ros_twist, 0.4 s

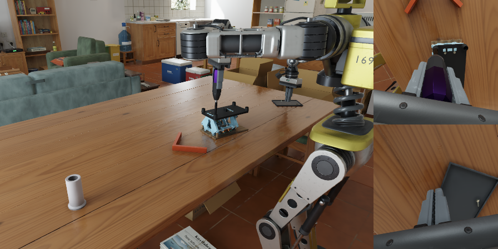R 370 -456 43, -2 6 -100, 97 -24 -4, 2. L 402 142 230, 1 1 -100, 86 -51 0, 32. Base. Camera -271 1029 520, 63 -67 -38, -73 -69 1

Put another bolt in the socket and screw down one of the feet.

right_twist: {linear: {x: 0.005, y: 0.136, z: 0.025}, angular: {x: 0.20, y: 0.11, z: -0.71}}
right_gripper: {position: 0.000}
left_twist: {linear: {x: 0.000, y: 0.000, z: -0.002}, angular: {x: 0.00, y: 0.00, z: 0.00}}
left_gripper: {position: 0.022}
cmd_vel: {linear: {x: 0.000, y: 0.000}, angular: {z: 0.000}}
